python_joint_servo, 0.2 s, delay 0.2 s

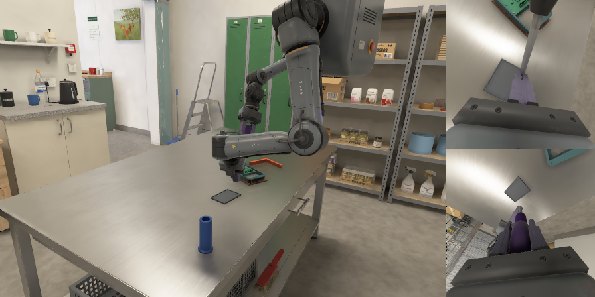R joints 73 24 -106 107 -44 -4 16, 324 58 246, -19 51 -84, -55 -76 -34, 34. L joints -22 6 12 102 -73 -44 171, 283 164 96, 19 -53 -83, -94 -34 0, 2. Torso joints 597. Base. Camera -387 1042 561, 62 -73 -29, -76 -65 3
right.servo_j([1.270, 0.415, -1.845, 1.861, -0.763, -0.066, 0.281])
right.gripper.move(0.034)
left.servo_j([-0.391, 0.110, 0.206, 1.787, -1.269, -0.764, 2.990])
left.gripper.move(0.002)
torso.move(0.597)
base.move(0.000, 0.000, 0.000)

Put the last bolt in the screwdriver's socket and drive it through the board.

right.servo_j([1.221, 0.429, -1.786, 1.858, -0.805, -0.085, 0.563])
right.gripper.move(0.024)
left.servo_j([-0.391, 0.110, 0.206, 1.787, -1.271, -0.761, 2.990])
left.gripper.move(0.000)
